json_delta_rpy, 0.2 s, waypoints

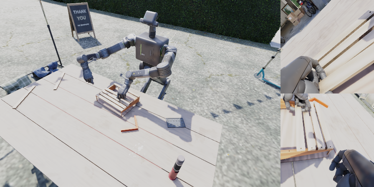R 550 -267 127, -28 2 -96, 59 79 -15, 28, tips 16 17 107, 16 76 107, 6 43 74, -10 40 66, -21 39 60. L 509 51 71, 4 4 -100, -100 2 -4, 11, tips 18 -28 106, 18 -64 107, 6 -45 63, -10 -43 56, -22 -42 51. Base. Camera 1211 713 948, -63 -42 -65, -59 80 5

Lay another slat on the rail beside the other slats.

{"right": {"position": {"x": 0.1, "y": 0.0, "z": -0.1}, "thumb": {"thumb_x": -0.1, "thumb_y": -0.2, "thumb_z": -0.1}, "middle": {"middle_x": 0.0, "middle_y": 0.0, "middle_z": 0.1}, "ring": {"ring_x": -0.1, "ring_y": 0.2, "ring_z": -0.3}, "little": {"little_x": 0.0, "little_y": 0.1, "little_z": -0.2}}, "left": {"position": {"x": -1.4, "y": 0.3, "z": -0.1}, "grip": 0.00, "thumb": {"thumb_x": 0.0, "thumb_y": -4.0, "thumb_z": -1.5}, "index": {"index_x": 1.0, "index_y": 6.5, "index_z": -2.5}, "middle": {"middle_x": 0.0, "middle_y": 0.6, "middle_z": 0.5}, "ring": {"ring_x": -0.1, "ring_y": -0.3, "ring_z": -0.1}, "little": {"little_x": 0.4, "little_y": 0.1, "little_z": 0.2}}}
